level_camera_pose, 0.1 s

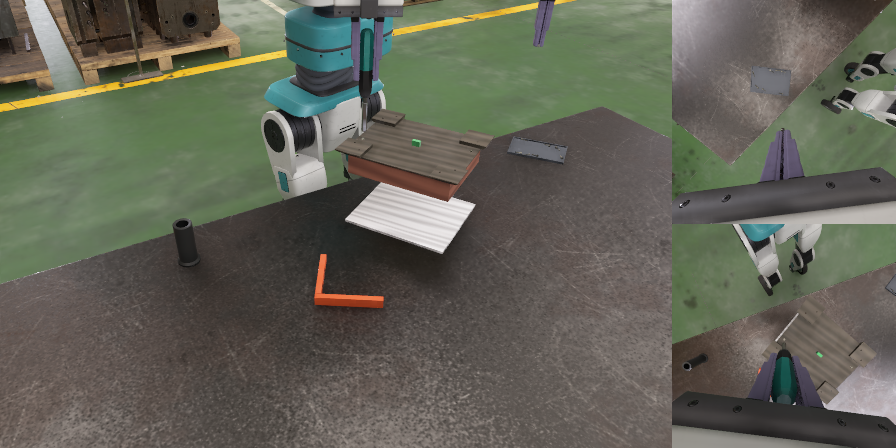R 59 461 1140, 0 100 0, 100 0 1, 27. L 539 540 1556, 0 100 1, -99 0 16, 2. Base. Camera 802, 0 59 81, 100 0 0
R515615535500600500600500501027 L635635639500600501401500516002 B500500500

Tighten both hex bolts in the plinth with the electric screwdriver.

R515618535500600500599500490017 L635635639500600501401500516000
